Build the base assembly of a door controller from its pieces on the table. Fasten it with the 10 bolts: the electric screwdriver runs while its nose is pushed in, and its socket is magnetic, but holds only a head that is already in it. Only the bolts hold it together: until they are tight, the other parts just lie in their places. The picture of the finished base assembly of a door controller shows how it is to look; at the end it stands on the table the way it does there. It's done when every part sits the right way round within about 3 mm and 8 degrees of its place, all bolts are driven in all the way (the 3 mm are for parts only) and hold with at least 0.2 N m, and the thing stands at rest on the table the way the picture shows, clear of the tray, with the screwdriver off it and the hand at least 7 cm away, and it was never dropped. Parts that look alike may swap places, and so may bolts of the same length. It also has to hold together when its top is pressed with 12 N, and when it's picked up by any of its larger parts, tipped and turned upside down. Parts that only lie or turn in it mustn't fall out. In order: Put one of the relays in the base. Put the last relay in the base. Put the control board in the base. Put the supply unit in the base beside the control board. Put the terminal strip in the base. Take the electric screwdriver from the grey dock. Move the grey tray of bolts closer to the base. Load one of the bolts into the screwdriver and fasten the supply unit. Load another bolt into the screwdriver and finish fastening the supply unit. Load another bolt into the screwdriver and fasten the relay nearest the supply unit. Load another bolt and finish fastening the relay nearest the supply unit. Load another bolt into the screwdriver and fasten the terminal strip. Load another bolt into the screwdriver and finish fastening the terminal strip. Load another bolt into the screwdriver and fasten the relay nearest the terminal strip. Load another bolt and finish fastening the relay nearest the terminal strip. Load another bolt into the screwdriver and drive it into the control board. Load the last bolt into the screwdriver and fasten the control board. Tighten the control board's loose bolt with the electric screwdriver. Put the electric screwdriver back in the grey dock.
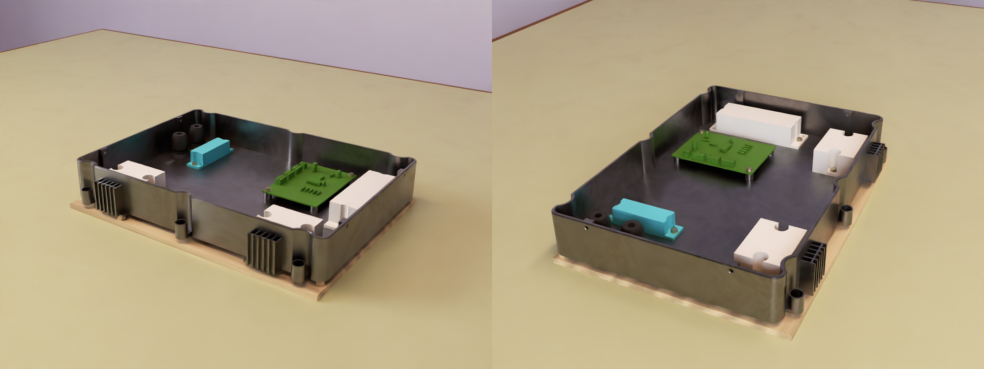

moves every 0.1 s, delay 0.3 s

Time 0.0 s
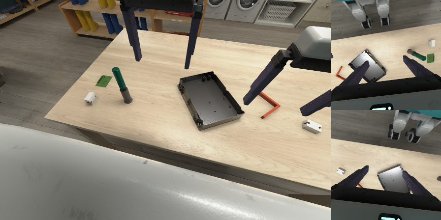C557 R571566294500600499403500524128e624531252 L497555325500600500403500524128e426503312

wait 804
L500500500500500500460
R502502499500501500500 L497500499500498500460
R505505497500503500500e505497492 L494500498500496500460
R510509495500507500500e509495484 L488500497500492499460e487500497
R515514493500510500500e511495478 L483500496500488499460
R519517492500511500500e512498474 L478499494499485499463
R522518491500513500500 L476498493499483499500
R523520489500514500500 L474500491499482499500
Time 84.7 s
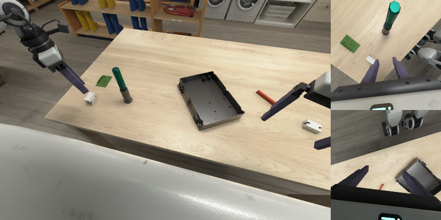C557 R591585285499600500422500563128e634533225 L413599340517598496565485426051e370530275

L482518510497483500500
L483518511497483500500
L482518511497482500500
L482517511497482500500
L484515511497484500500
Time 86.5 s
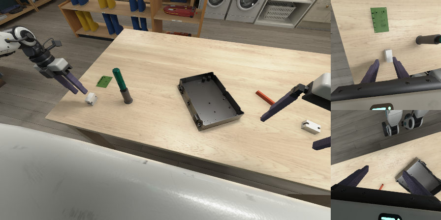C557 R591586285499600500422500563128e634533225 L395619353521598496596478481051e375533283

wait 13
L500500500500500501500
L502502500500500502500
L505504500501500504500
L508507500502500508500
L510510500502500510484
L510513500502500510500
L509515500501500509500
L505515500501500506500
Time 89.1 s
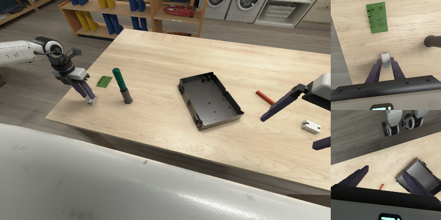C557 R591586285499600500422500563128e634533225 L401629353501600500598499481035e377535287

hold
hold
L500500500500500500465
hold
hold
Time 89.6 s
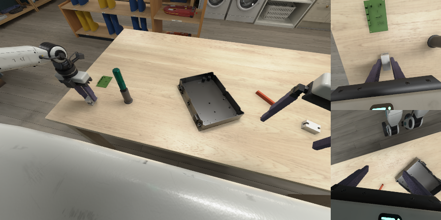C557 R591586285499600500422500563128e634533225 L401633353501600500598499481035e378536287

hold
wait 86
R500500500500500500460 L500499500
R496498501500502500460 L500495500
R490495503500504501460 L501489500
R482491507500507503500 L504480498500500499500
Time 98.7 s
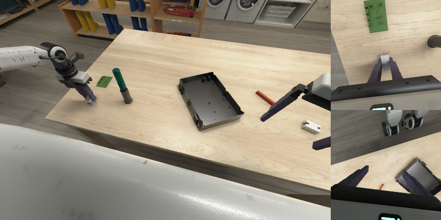C557 R591586285499600500422500563128e634533225 L401633353501600500598499481026e378536287

R474487510500510505460 L510473496499500497500
R468482513500513507481 L519469494498500495500
R463480516501516508500 L528469491498500493500
R460479516501516508500 L536471488497500490500
R460479515500516508500 L540474486497501488500
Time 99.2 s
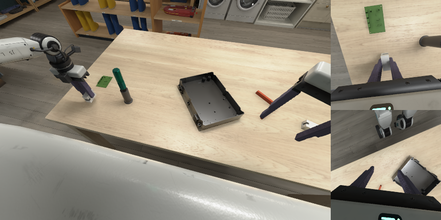C557 R580580289493600500433495574088e632533234 L406621351505600499598495481026e376533284

R460479515499516508500e488490526 L542475486497501487500
R461479516499516508500 L543475486496501487500
R460480515498516509500 L543475487496501488500
R459481515498516509500 L544475487497500488500
R459480514498516509500 L544474487497500487500
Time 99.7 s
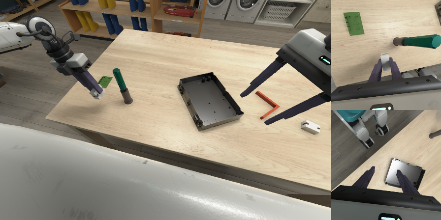C557 R558569298479598504461488591082e625529249 L427607344526596494594473480026e374532282

R460478514498515509500 L543474486497501487500
R460477514497515509500 L543473486497501487500
R459478515496515509500e481487519 L543472486497501487500
R460479515496515509500 L543472486497500488500e503495504
R461479515496515509500 L544471486497500488500
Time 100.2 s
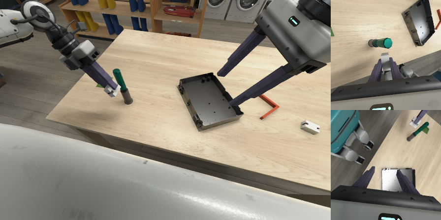C557 R535557306465593507492489599082e616525262 L451592336547587488585452481026e375531283

R465480514497513508500 L544471487497501487500
R470482513497511507500 L543473488497501487500
R478486510498508506500 L542472488498500487500
R486492506499505504500 L541472485498500487500e505497506
R493496503500503502500 L541472485497500487500
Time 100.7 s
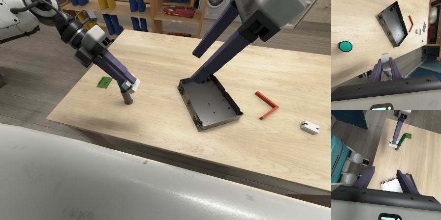C557 R515547315454588510519498598082e605518271 L475577329566574483572432484026e377530287

L540473486497500488500
L537476488498501489500
L532479489498500490500
L523484492498500492500
L514490495499500495500
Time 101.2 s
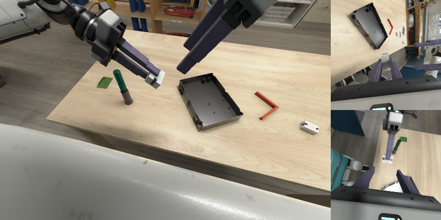C557 R511545316452587512524500597082e603517273 L497563321580556480555417487026e381530292

L507495497
L502498499500500499500
L500500500
hold
hold
